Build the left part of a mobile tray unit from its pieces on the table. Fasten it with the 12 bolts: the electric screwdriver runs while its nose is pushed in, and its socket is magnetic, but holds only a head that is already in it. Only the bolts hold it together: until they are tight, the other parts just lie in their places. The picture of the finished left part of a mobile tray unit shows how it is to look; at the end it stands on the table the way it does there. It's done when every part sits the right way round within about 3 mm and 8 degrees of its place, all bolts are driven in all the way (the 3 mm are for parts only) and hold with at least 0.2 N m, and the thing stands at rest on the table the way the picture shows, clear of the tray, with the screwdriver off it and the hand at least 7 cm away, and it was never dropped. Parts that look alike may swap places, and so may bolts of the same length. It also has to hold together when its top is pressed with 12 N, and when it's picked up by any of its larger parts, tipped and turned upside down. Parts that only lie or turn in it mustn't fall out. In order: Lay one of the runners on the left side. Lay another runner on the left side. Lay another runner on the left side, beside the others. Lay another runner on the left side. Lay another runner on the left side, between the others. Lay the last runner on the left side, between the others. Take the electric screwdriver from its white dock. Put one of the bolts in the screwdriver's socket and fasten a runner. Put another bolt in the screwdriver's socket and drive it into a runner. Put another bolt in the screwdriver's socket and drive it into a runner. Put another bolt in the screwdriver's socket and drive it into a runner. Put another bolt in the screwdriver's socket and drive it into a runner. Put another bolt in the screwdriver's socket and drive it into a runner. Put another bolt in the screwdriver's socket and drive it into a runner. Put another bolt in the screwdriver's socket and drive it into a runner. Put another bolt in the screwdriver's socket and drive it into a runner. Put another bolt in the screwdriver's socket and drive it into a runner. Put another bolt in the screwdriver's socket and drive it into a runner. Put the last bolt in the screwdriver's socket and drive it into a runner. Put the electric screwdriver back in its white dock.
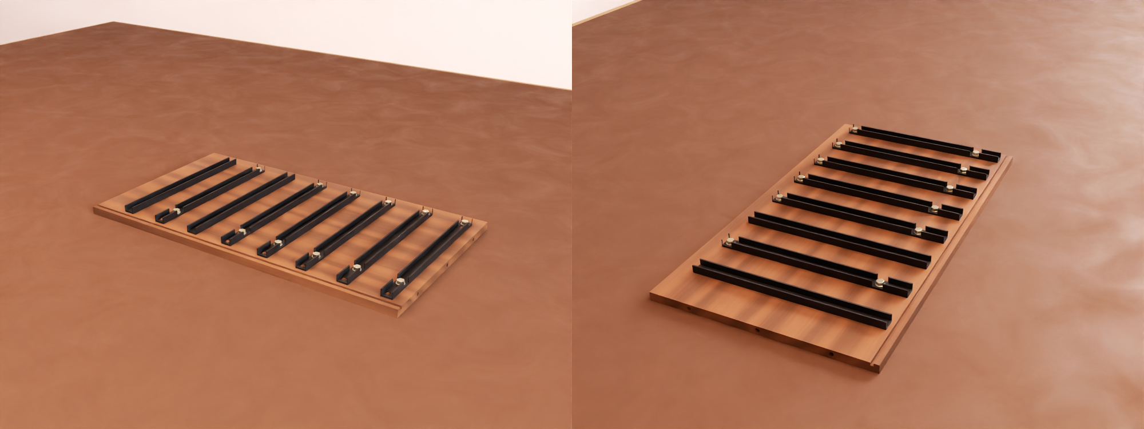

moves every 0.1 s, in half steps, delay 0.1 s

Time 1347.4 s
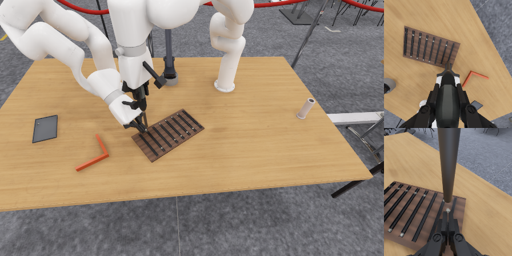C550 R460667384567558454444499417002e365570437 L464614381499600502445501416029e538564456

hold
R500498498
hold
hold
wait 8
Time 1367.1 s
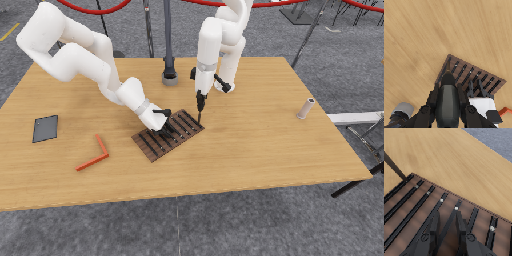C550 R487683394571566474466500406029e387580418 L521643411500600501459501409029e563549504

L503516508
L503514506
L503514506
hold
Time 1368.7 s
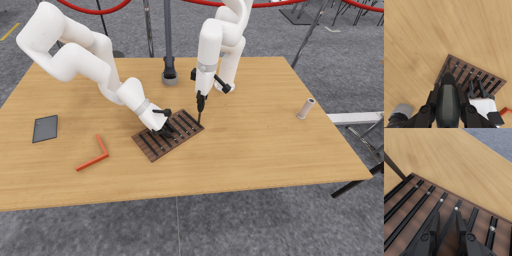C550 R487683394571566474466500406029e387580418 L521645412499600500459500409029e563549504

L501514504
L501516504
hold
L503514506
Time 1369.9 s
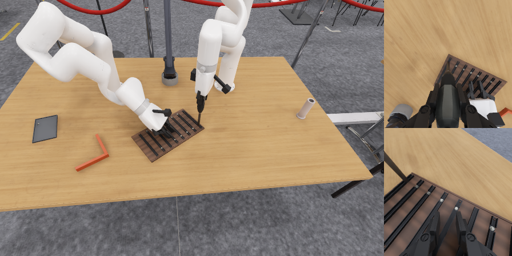C550 R487683394571566474466500406029e387580418 L521645412499600500459500409029e563549504

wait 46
L503512506
L502510504
L502504504
L502496502
L500486500
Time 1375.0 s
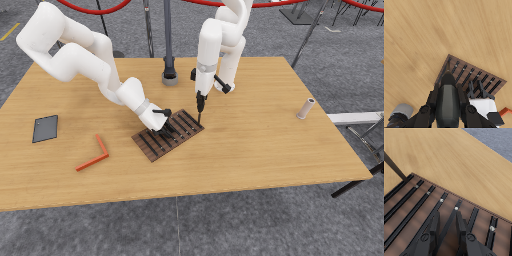C550 R487683394571566474466500406029e387580418 L521644411499600500459500409029e563549504

L496474499
R498510502 L485456492
R500508502 L472448483
R498500502 L457450477
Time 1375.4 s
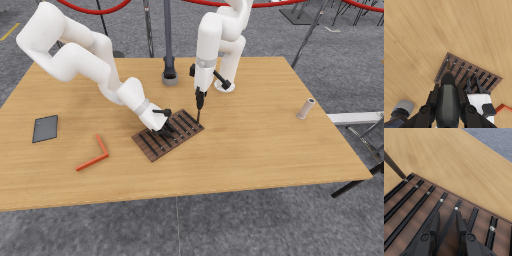C550 R487683394571566474466500406029e387580418 L518637410499600501459501409029e562549503

R496488502 L442448471
R488474503 L427448463
R474464505 L418452456
R455468514 L413456451
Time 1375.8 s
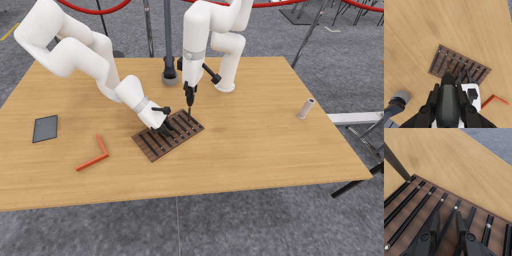C550 R484679395570567474466500406029e384575422 L504627403500600501459501409029e558549492

R436470520 L411458447
R421480526 L409460449
R407488532 L405458452
R398492537 L403458454
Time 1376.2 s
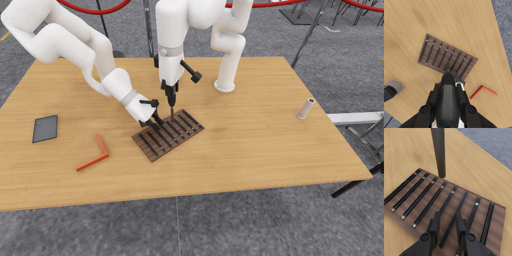C550 R468674400569567474465500406029e369569435 L485619392500600502459501409029e551552475

R396488535 L408462455
R399484533 L422474458
R393484532500498500500 L437486462
R395484528501496504500 L456496473
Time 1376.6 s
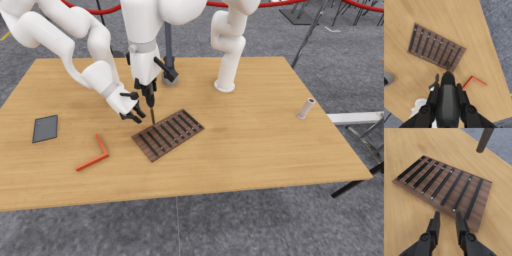C550 R447671408569567474466499406029e348570465 L468614384500600502459502409029e541561460

R392486522499496510500e454564738 L473500481
R395488515498496518471e494576721 L487502490
R395492511499496524500e523576685 L495502495
R394494509500496532500
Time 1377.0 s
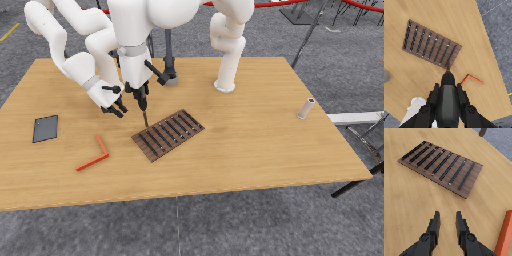C550 R425669412561575474468494406026e345583510 L464614381500600501459501409029e538564456

R397496511499494536500 L500498500
R399500511499492538500e549520570
R404502504501492538500
R401500498501492540500
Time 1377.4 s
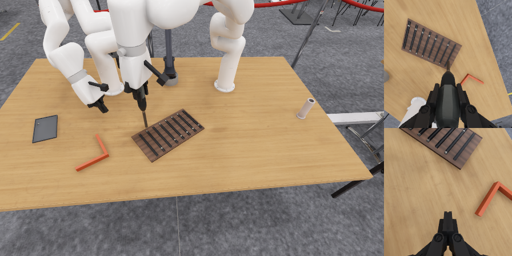C550 R404669414540588476475485404000e356588527 L464614381499600501459501409029e538564456

R403498496503492540500e521482503
R399498495503492540500
R400500493505492540500
R402502490505492540500
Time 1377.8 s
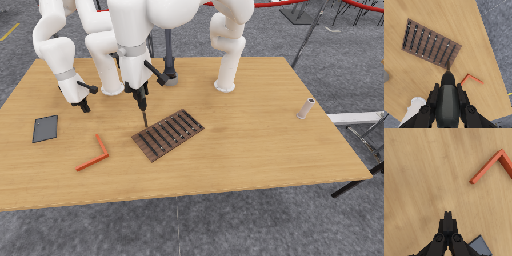C550 R383669413515597479485482403000e361582527 L464614381500600501459501409029e538564456

R406506490505492538500e510456466
R400508489505492540500
R398508489507492539500
R401508486509492537500e507450445
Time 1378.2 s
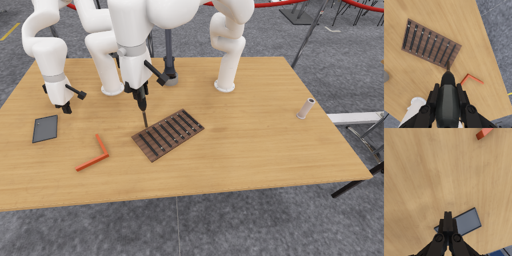C550 R363671411489598484496483401000e363572519 L464614381500600501459501409029e538564457

R401506482509492537500
R405506482509492537500
R405506482511492537500e512452420
R409510483510492535500
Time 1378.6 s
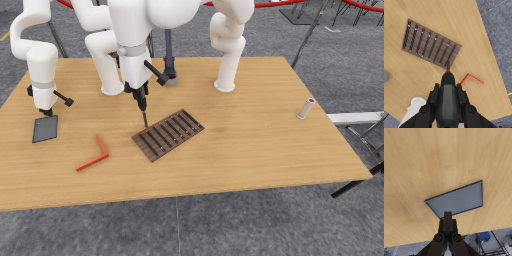C550 R342672407465593490505491401000e365562504 L464614381499600501459501409029e538564457

R419512484510494531500
R438518490507496525500e506476423
R453524492506496519500
R471530498503498512500
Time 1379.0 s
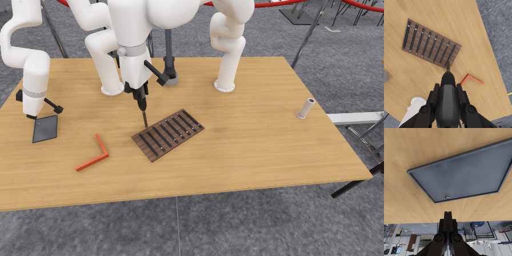C550 R328676405448585494510499401000e366557487 L464614381499600501459501409029e538564457

R488530498
R498528502500500502500
R502518502
hold
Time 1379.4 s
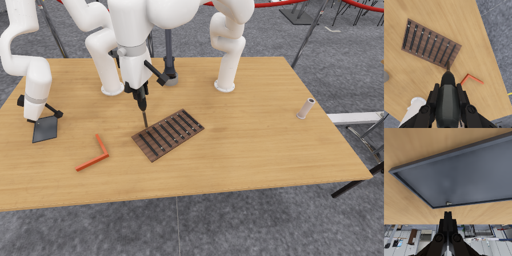C550 R327681405446584494511500401000e362558483 L464614381499600501459501409029e538564457

hold
R500500500
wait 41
R500502500
R500506498
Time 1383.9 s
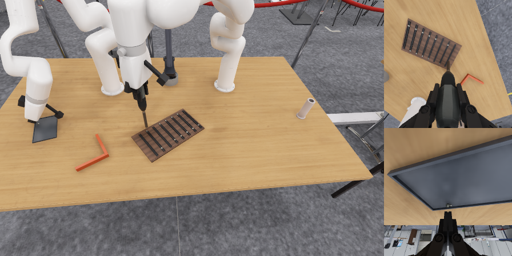C550 R326682405446584494511500401000e362558483 L464614381499600501459501409029e538564456

R500508498
R500508498
R500508500
R500506500
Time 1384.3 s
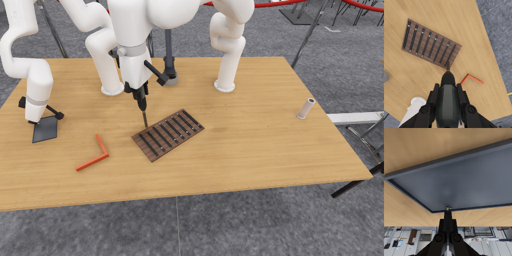C550 R326683405446584494511500401000e360559482 L464614381499600501459501409029e538564457

R500504502
R502502502
R506500501
R510500501
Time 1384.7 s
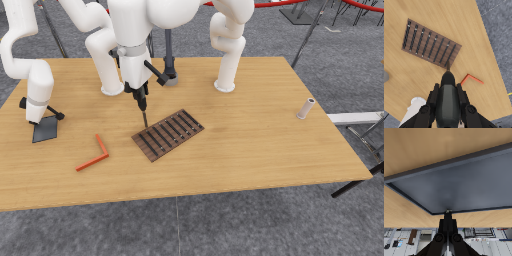C550 R327684405446584494511500401000e360560482 L464614381500600501459501409029e538564456

R512500500
R512500502
R512498502
R510500503
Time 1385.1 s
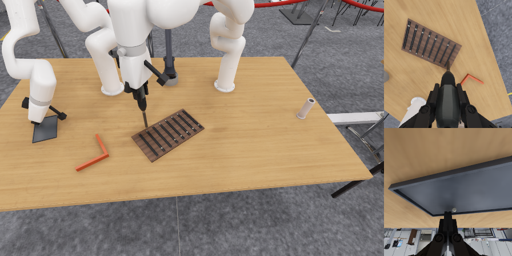C550 R329684405446584494511500401000e361559482 L464614381500600501459501409029e538564456

R512500500
R512498502
hold
R502496500
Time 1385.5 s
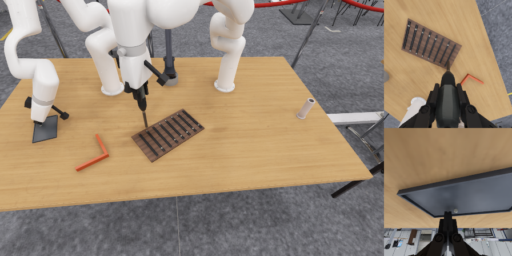C550 R332684406446584494511500401000e362558482 L464614381500600501459501409029e538564456

R498492498
R498488500
R498486500500500500514
R500488500500500500511
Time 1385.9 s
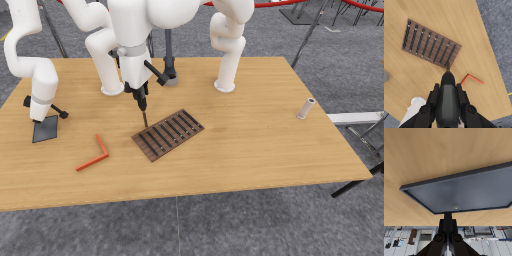C550 R331682406446584494511500401000e365557482 L464614381500600501459501409029e538564456

R500490498
hold
R500498500
hold
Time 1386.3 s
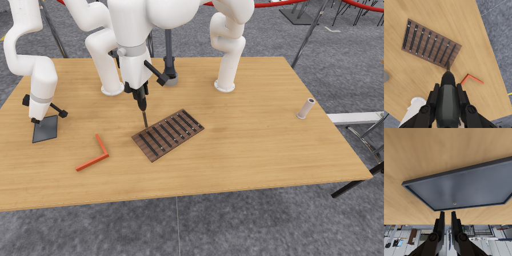C550 R331680405446584494511500401011e366556483 L464614381500600501459501409029e538564456

hold
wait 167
R500500500500500498500
R500500498501500496500
R499500496501500490500
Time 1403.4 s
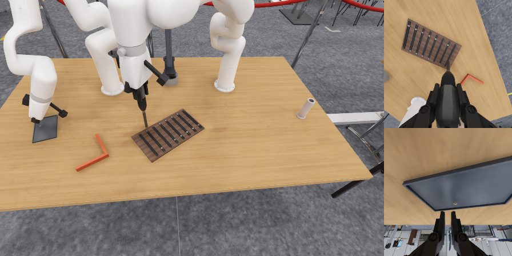C550 R331680405447585495510500401011e366556483 L464614381499600501459501409029e538564456

R499502494502498484500
R495504493501498478500
R497506488503498475500
R497506490503500479500
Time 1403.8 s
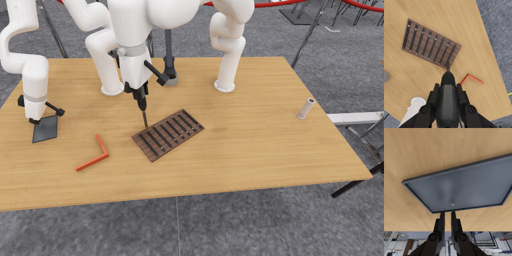C550 R331681404460591495512500401011e361559487 L464614381499600501459501409029e538564457

R498506488502498484500
R497506492501500490500
R498506496
R502504498500500498500
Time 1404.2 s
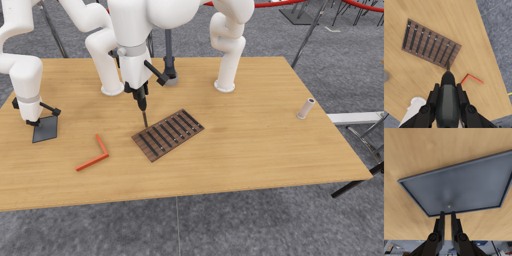C550 R330682402467594496512500401011e357562488 L464614381499600501459501409029e538564457

R500502500
hold
hold
R500500500
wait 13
R500502500
R500506500500502500500
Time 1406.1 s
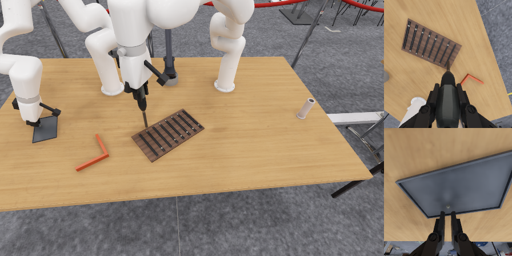C550 R330683402468595496512500401011e356563488 L464614381499600501459501409029e538564456

R502508500
R502508500500502500500
R500508502
hold
